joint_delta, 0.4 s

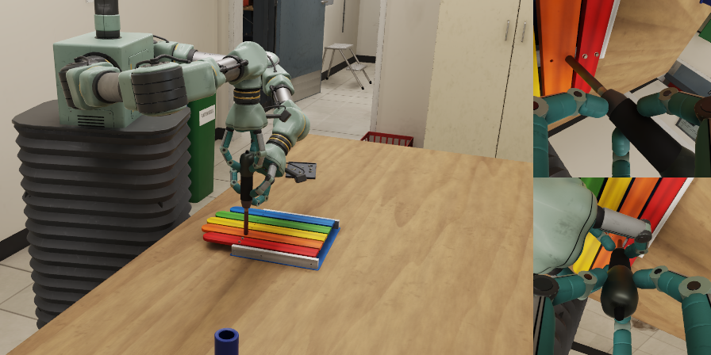R joints 103 49 -93 119 -118 112 -44, 426 -228 965, 1 -1 -100, -23 -97 1, 28, tips 0 -25 144, 18 10 143, -18 11 142. L joints 89 0 -110 73 -41 50 -33, 426 -224 883, -38 -71 -59, 63 -67 40, 31, tips 0 24 132, 21 -11 131, -18 -12 132. Torso joints 310. Base. Camera 621 -1565 1421, -10 94 -34, 99 12 2

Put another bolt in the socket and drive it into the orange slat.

R497499498499498498504485t499514494i485495492m513485491 L489499500493499499494503t500502500i502499500m498499500 B500500500
